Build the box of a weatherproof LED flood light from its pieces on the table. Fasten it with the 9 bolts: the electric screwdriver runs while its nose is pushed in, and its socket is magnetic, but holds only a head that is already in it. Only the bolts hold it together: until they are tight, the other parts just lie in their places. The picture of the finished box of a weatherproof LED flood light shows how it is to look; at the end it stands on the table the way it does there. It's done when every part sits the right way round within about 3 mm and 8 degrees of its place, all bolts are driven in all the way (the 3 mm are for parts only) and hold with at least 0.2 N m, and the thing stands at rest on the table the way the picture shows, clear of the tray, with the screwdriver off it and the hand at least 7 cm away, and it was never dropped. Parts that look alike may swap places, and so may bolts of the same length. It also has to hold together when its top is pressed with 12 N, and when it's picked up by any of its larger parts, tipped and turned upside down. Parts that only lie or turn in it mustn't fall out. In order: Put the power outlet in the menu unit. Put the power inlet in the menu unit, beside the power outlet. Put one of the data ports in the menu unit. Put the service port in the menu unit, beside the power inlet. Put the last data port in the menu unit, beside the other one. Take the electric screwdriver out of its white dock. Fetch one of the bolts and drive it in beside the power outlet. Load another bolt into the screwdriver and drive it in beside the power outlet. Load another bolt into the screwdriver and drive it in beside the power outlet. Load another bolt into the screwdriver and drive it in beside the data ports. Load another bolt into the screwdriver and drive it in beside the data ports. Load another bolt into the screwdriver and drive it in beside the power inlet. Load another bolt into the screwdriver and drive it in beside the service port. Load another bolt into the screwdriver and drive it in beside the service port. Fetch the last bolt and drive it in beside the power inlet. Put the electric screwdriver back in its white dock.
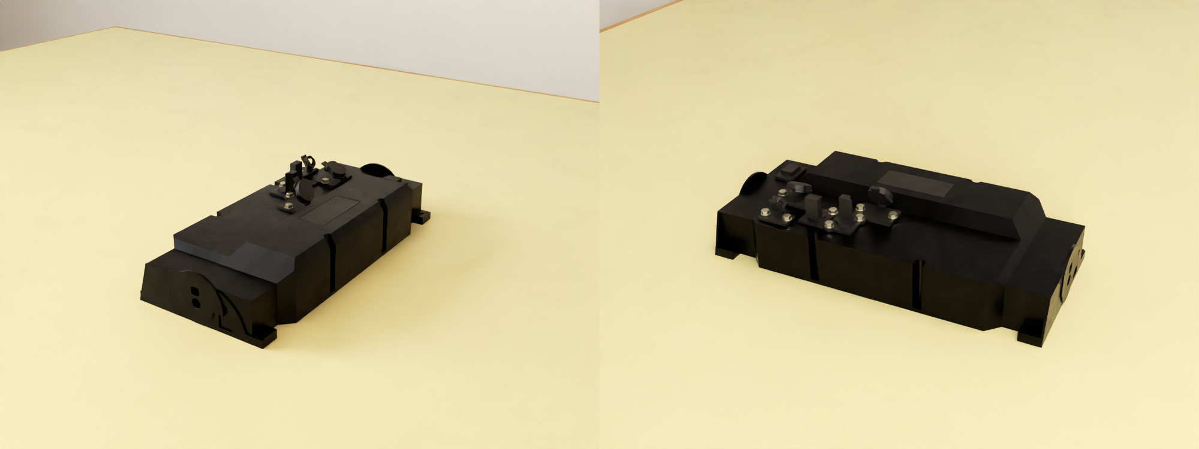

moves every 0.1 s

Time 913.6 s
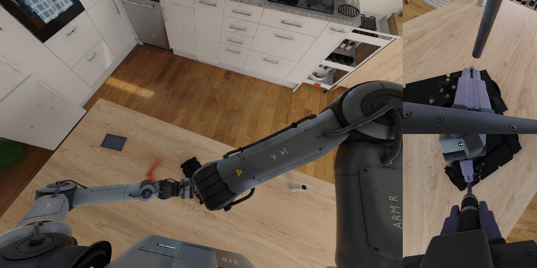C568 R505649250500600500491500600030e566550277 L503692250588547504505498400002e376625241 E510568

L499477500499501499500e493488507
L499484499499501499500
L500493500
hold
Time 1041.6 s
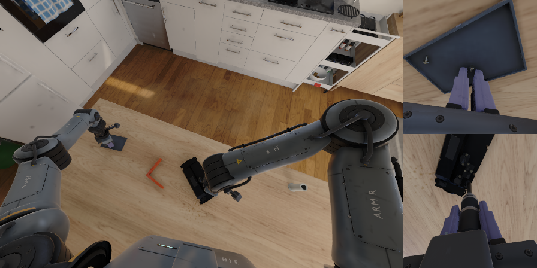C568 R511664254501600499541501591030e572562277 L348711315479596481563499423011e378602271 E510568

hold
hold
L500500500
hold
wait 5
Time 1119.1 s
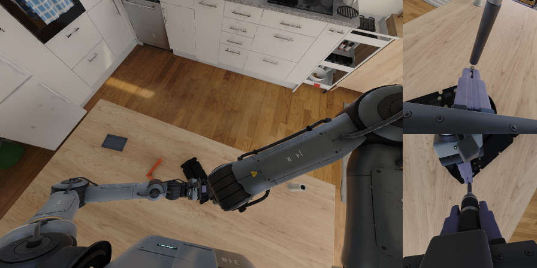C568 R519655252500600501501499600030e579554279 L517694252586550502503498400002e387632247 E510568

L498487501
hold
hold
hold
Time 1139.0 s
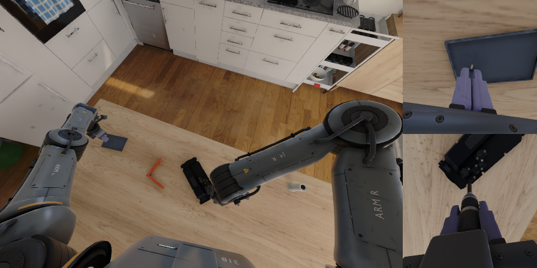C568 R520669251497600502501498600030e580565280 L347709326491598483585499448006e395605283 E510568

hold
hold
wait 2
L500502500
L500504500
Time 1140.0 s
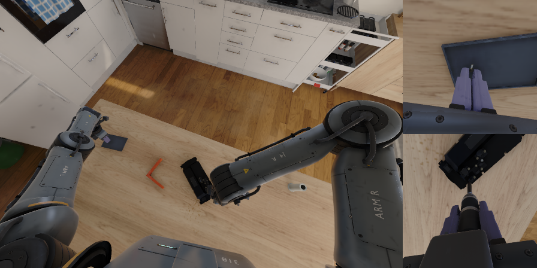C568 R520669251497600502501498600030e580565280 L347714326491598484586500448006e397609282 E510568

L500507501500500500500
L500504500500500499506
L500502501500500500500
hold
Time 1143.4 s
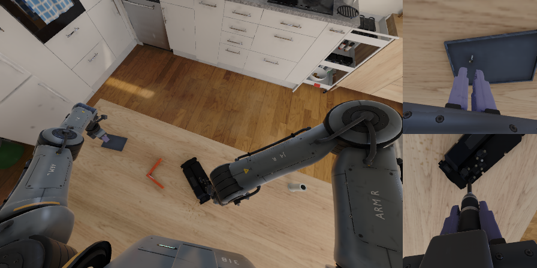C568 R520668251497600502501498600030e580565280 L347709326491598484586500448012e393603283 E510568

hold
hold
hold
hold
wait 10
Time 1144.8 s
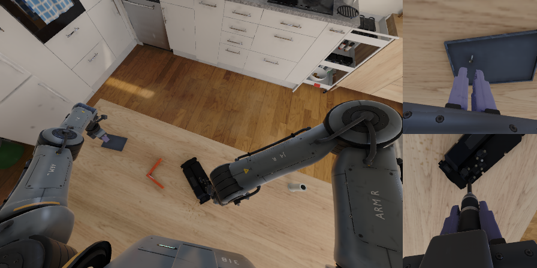C568 R520668251497600502501498600030e580565280 L347709326491598484586500448012e393603283 E510568

hold
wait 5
L500500500500500500503
L500500500501498500500
L500500501502494500500
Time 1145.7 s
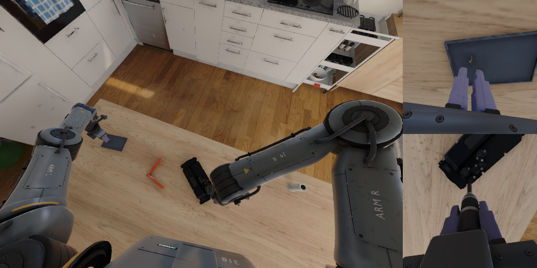C568 R520668251497600502501498600030e580565280 L347710326491598484587500450015e392603283 E510568

L500500501503488500500
L501501501504482501496
L501501501505476501500
L501500502506470501500
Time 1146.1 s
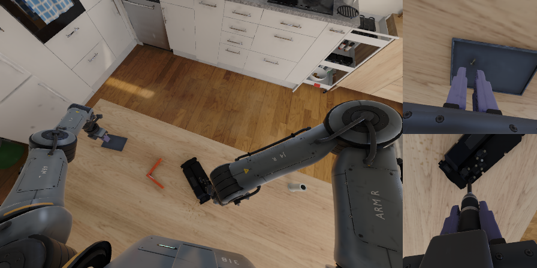C568 R520668251497600502501498600030e580565280 L347710326494599489598504480015e390602281 E510568

L501500503506467500506
L501500503506467500500
L502500503506468499500
L501500502505469499500
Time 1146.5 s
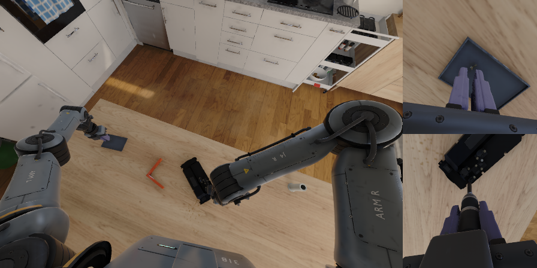C568 R520668251497600502501498600030e580565280 L348710328498600495597503524011e385602278 E510568

L501500502505469498500
L502500503505468498500
L500500502505467497500
L502501503505467496500
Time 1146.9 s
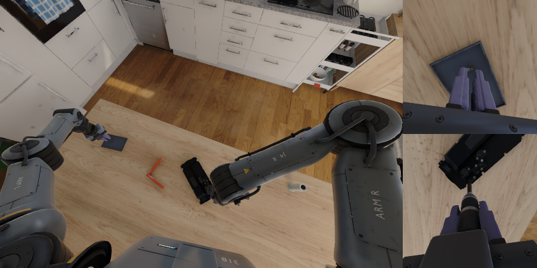C568 R520668251497600502501498600030e580565280 L348710329502600503570496571011e380602273 E510568

L501500502504468496500
L502500503503469496500
L501500503503469495500
L502501503503468494500
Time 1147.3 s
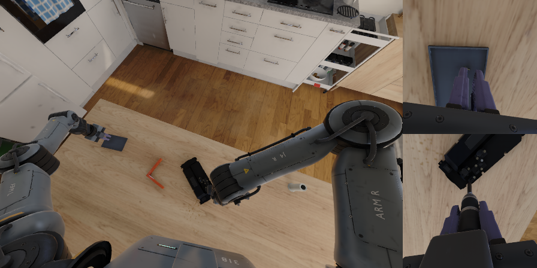C568 R520668251497600502501498600030e580565280 L349710330506599510528489595011e377603269 E510568

L501500502503467494500
L501500502503467493500
L501500502503468493500
L502501502502470493500
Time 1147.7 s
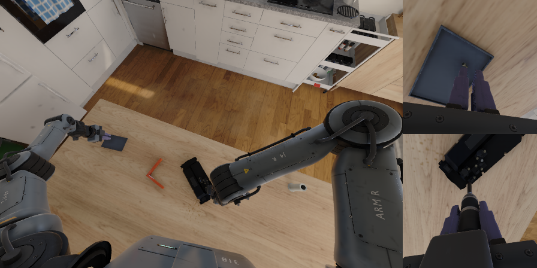C568 R520668251497600502501498600030e580565280 L350710331508598518478484596011e374604263 E510568

L501500502501470492500
L501500503501469491500
L501500503501468490500
L502500502501468490500
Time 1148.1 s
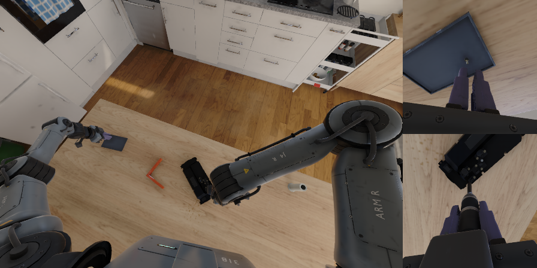C568 R520668251497600502501498600030e580565280 L350710332512596524434489574011e373606260 E510568

L501500502501471490500
L501501502501475491500
L501501502500481493500
L501500501500487496500
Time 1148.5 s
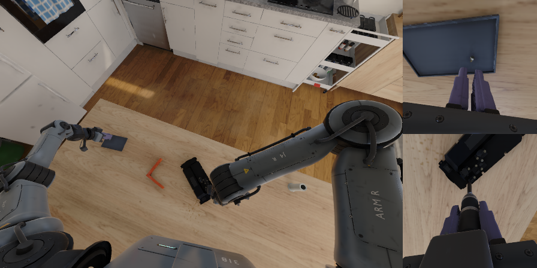C568 R520668251497600502501498600030e580565280 L350711333514595529412498548011e372608257 E510568

L501500501500493498500
hold
hold
hold
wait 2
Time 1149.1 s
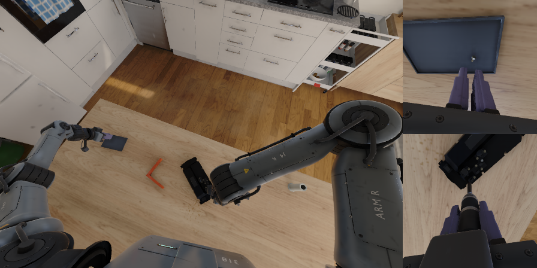C568 R520668251497600502501498600030e580565280 L351711333514595530410499544011e372609256 E510568

hold
hold
hold
hold
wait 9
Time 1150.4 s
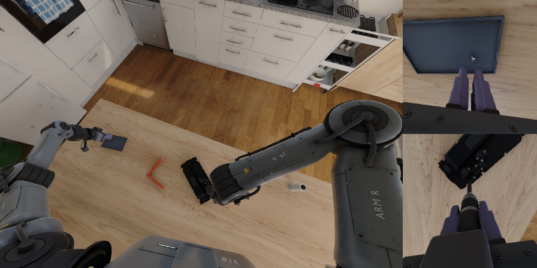C568 R520668251497600502501498600030e580565280 L351711333514595530410499544011e372609256 E510568

hold
hold
hold
hold
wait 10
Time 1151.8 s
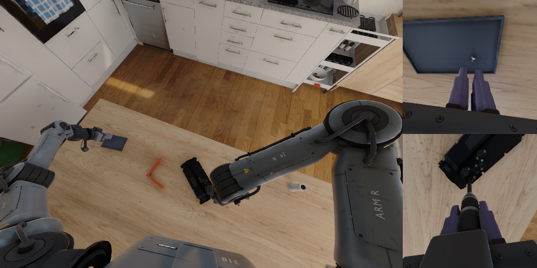C568 R520668251497600502501498600030e580565280 L351711333514595530410499544011e372609256 E510568

hold
hold
hold
hold
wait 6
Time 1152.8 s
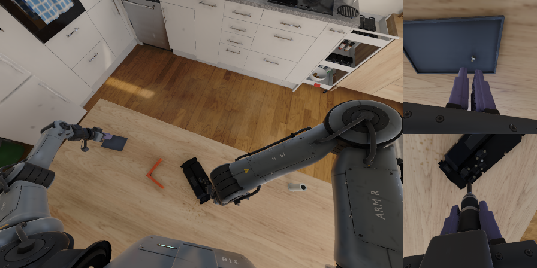C568 R520668251497600502501498600030e580565280 L351711333514595530410499544011e372609256 E510568

hold
hold
hold
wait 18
L500502500501500499500
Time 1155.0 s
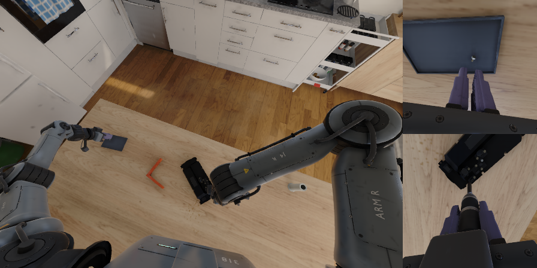C568 R520668251497600502501498600030e580565280 L351711333514594530410499544011e372609256 E510568

L500507501504499498500
L500513500507499498500
L499513498506499498500
L498507499504499499500
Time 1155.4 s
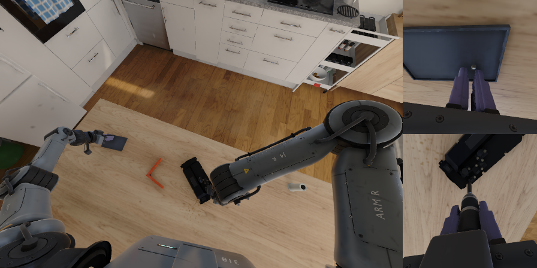C568 R520668251497600502501498600030e580565280 L350715332516591537410499543011e373612254 E510568

hold
hold
hold
hold
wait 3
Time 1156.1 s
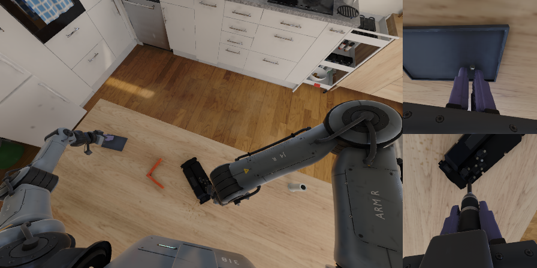C568 R520668251497600502501498600030e580565280 L350715333516591538410498543011e373612254 E510568

hold
hold
hold
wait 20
L500501500
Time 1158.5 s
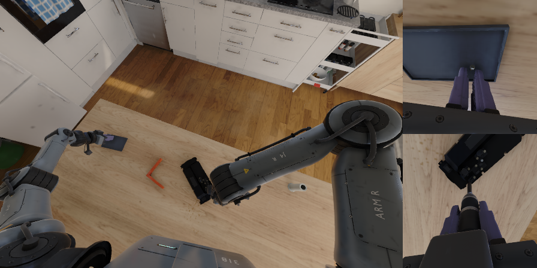C568 R520668251497600502501498600030e580565280 L350715333516591538410498543011e373612254 E510568

L500502500500500500497
L501502500500500500504
hold
hold
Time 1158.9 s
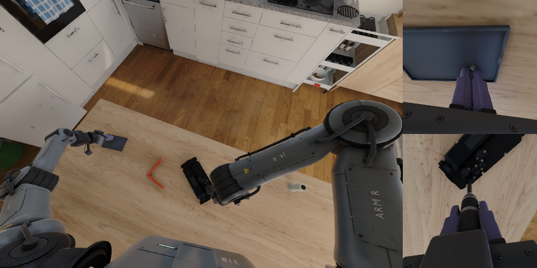C568 R520668251497600502501498600030e580565280 L350716333516591538410498543005e373612254 E510568

L500502500500500500504
hold
L500502500500500500504
hold
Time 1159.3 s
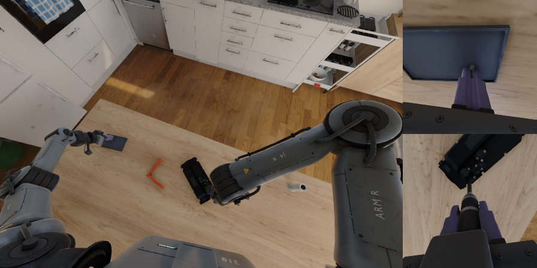C568 R520668251497600502501498600030e580565280 L350716333517591538410499543002e373612254 E510568

hold
hold
hold
hold
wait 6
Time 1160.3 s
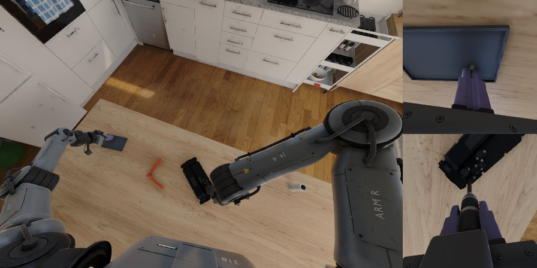C568 R520668251497600502501498600030e580565280 L350716333517591538409499543002e373612254 E510568

hold
hold
hold
hold
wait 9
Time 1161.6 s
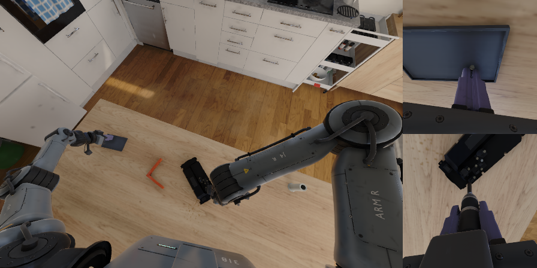C568 R520668251497600502501498600030e580565280 L350716333517591538410499543002e373612254 E510568

hold
hold
hold
hold
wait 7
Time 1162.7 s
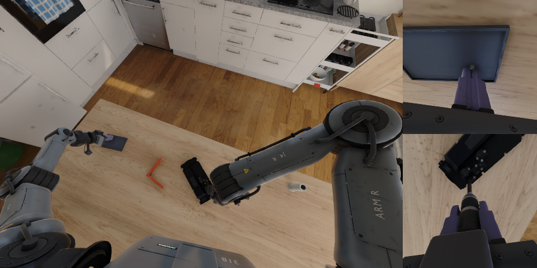C568 R520668251497600502501498600030e580565280 L350716333517591538410499543002e373612254 E510568

hold
hold
hold
hold
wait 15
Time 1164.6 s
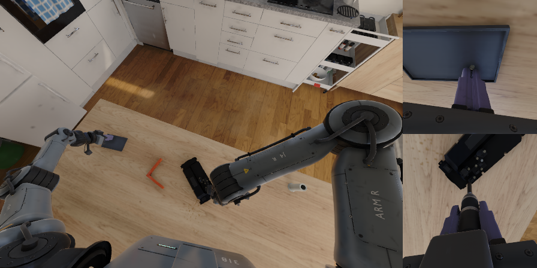C568 R520668251497600502501498600030e580565280 L350716333517591538410499543002e373612254 E510568

hold
hold
hold
hold
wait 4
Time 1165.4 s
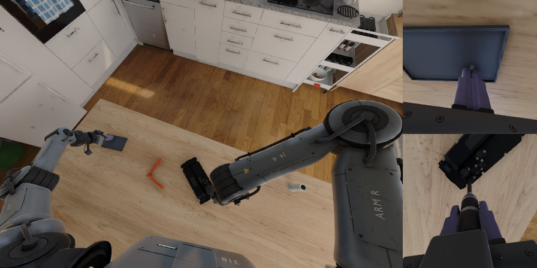C568 R520668251497600502501498600030e580565280 L350716333517591538410499543002e373612254 E510568

hold
hold
hold
hold
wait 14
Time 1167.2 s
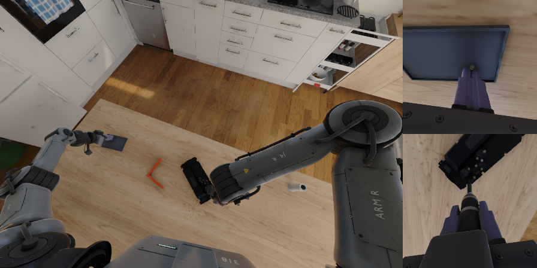C568 R520668251497600502501498600030e580565280 L350716333517591538410499543002e373612254 E510568

hold
hold
hold
hold
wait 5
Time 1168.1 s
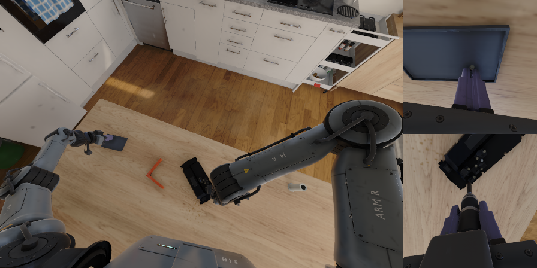C568 R520668251497600502501498600030e580565280 L350716333517591538410499543002e373612254 E510568

hold
hold
hold
hold
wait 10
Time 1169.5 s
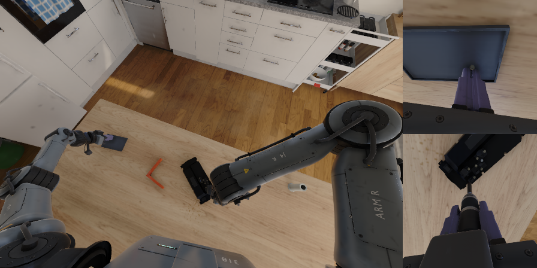C568 R520668251497600502501498600030e580565280 L350716333517591538410499543002e373612254 E510568

hold
hold
hold
hold
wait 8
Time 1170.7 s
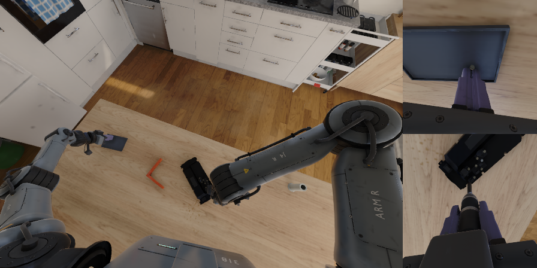C568 R520668251497600502501498600030e580565280 L350716333517591538410499543002e373612254 E510568

hold
hold
hold
hold
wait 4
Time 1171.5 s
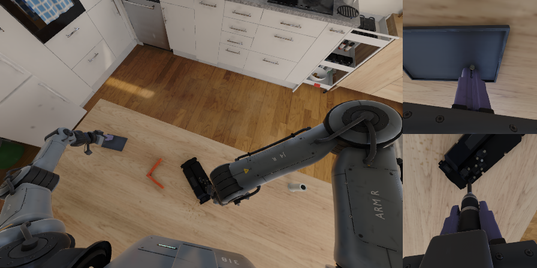C568 R520668251497600502501498600030e580565280 L350716333517591538410499543002e373612254 E510568

hold
hold
hold
hold
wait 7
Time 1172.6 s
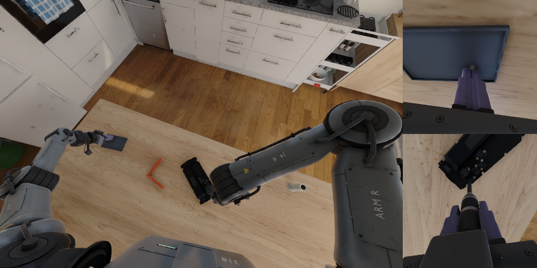C568 R520668251497600502501498600030e580565280 L350716333517591538410499543002e373612254 E510568

L500502500500500500492
L500500500
L501498500
L501492500
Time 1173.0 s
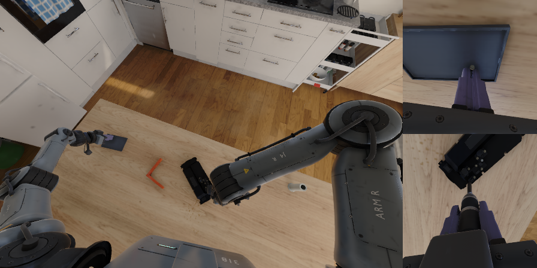C568 R520668251497600502501498600030e580565280 L350715333517591538410499543002e373612254 E510568

L501485499500499500500e490496486
L506480496500497498500
L515479491499494495500
L525481485499491492500
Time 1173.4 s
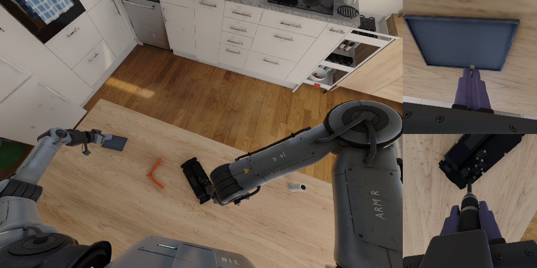C568 R520668251497600502501498600030e580565280 L353708331517591538407502538002e367609245 E510568

L534484480499488489500
L540488477498486487500
L543490477497485486500
L544491477497484486500
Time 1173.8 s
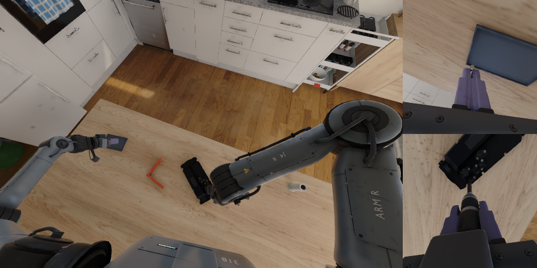C568 R520668251497600502501498600030e580565280 L372701320526588540404522514002e361606229 E510568

L544491476496484486500
L543492476496485485500
L543493476495485485500
L543495476495485485500
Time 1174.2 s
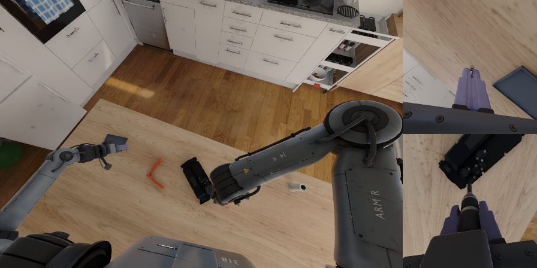C568 R520668251497600502501498600030e580565280 L391698309535584542410542489002e363609214 E510568

L544495476495485486500
L544495476494486486500
L544495476494486485500e513512474
L544495476493486485500
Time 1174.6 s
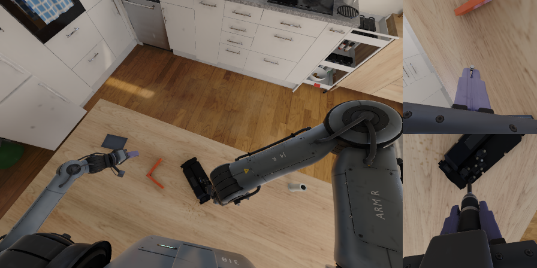C568 R520668251497600502501498600030e580565280 L411695299543579543426558466002e368615201 E510568

L544496475493486486500
L544497476493487486500
L543498476492487485500
L544498474491487484500
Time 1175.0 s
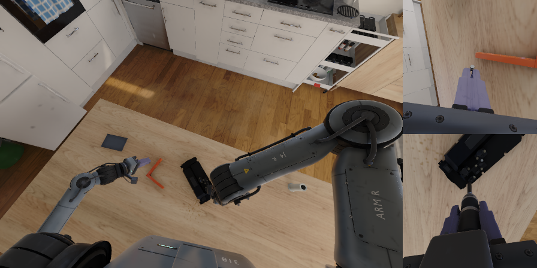C568 R515665248497600502501498600030e575562277 L424691285551574543450567445002e372618186 E510568

L546498472491487484500
L546499472490487485500
L543500475490487485500
L542501477490488485500
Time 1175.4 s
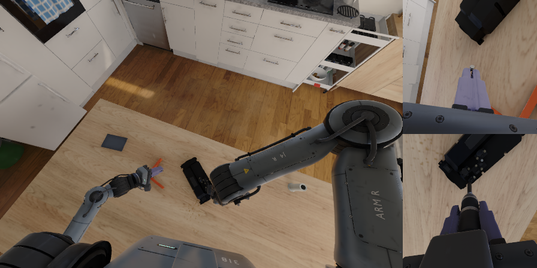C568 R515665248497600502501498600030e575562277 L444691273559568544478565428002e384622174 E510568

L542502477490489485500
L542502477490489486500
L542502476489489486500
L542503475488490485500
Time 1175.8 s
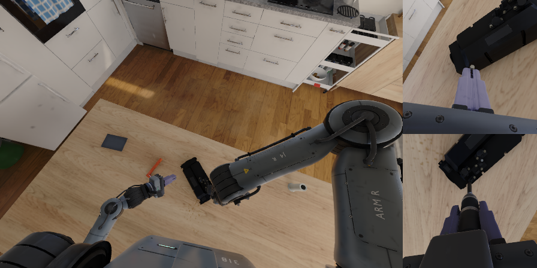C568 R515665248497600502501498600030e575562277 L461692264565562544502556417002e397624165 E510568

L542504476488490485500
L542504476488490486500
L542505475488491486500
L543505474488491486500
